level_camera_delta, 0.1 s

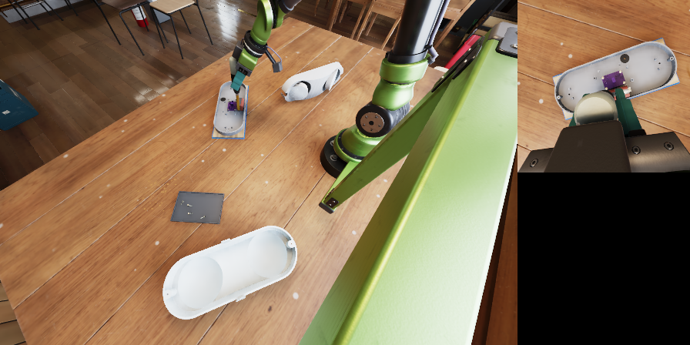R -76 381 563, -47 88 8, 18 0 98, 34. Camera 527, 0 88 47, 100 0 0

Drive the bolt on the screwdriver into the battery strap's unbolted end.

R501504500500500499466
